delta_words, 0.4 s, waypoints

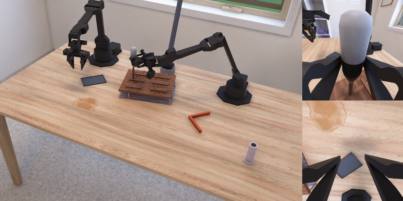R -389 929 1577, 0 100 0, -97 0 24, 48. L -70 877 1621, -75 26 61, 63 1 78, 36. Camera 1085, 2 59 81, 100 -4 0

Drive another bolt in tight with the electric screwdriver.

R right 0 tipaway 0 close 1 L right 1 near 1 tipaway 0 close 10
